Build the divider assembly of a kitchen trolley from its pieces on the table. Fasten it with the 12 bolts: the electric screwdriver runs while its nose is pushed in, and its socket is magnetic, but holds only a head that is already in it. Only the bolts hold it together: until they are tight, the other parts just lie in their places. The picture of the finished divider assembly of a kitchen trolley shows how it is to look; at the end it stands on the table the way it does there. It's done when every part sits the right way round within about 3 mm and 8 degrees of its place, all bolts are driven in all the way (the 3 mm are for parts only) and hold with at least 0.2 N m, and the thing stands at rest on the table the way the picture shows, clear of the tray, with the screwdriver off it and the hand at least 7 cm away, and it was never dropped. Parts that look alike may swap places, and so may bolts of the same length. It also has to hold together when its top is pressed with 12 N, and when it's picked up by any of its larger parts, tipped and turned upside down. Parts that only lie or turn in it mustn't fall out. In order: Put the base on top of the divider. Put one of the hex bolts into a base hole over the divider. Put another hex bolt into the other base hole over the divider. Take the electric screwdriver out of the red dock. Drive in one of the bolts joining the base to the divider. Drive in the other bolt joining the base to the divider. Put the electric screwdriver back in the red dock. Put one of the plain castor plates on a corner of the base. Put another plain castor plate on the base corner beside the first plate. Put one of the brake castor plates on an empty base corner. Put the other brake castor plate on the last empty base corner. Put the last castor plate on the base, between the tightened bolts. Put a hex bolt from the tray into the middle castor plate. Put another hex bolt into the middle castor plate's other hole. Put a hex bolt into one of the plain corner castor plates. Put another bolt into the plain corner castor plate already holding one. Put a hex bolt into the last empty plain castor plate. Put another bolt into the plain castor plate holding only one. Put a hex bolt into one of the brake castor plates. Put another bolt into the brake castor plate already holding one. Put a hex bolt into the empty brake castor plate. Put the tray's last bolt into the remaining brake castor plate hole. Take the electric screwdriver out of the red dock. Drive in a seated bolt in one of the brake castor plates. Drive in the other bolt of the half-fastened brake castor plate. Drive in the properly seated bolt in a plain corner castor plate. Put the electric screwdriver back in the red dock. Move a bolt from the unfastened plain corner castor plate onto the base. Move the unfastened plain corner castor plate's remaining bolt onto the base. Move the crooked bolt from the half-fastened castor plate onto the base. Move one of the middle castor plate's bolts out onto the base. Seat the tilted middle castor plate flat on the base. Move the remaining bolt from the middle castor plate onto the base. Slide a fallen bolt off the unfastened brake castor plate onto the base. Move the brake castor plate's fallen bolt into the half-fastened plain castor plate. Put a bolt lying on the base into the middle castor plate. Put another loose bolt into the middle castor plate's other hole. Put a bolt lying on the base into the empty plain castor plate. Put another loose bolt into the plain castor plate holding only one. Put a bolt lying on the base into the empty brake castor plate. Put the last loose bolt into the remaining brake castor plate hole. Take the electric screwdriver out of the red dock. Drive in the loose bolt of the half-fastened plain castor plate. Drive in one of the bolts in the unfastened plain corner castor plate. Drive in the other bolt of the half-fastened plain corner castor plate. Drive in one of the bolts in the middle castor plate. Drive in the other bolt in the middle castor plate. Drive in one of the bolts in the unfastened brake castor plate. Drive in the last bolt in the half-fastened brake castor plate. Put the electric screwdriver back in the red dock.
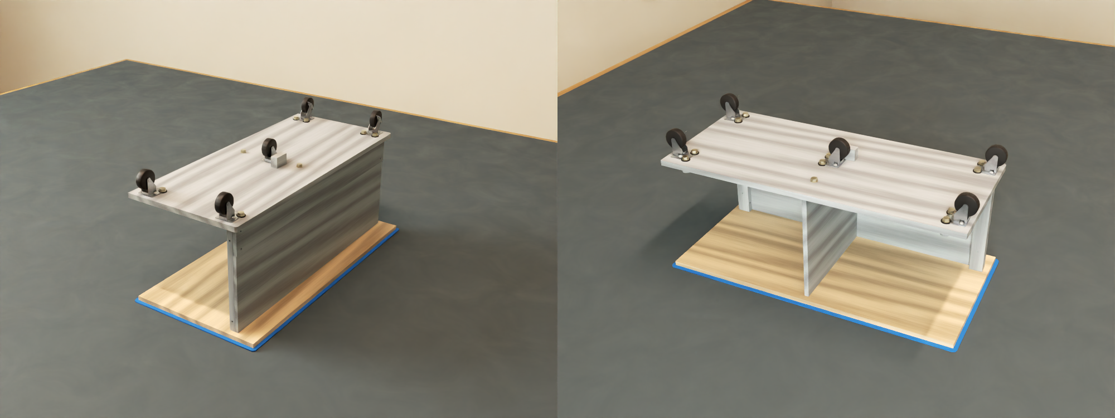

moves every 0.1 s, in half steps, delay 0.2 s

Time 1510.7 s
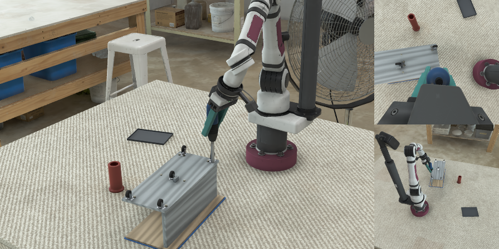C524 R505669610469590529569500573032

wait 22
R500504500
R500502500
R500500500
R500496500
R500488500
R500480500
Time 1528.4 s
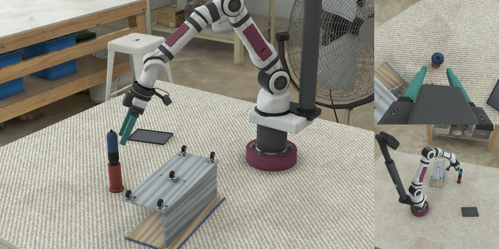C524 R440682628457590494486500599052

hold
hold
hold
hold
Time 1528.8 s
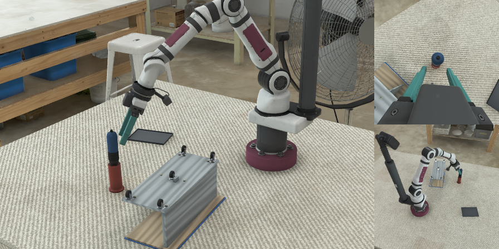C524 R440682628457590494486500599052

done
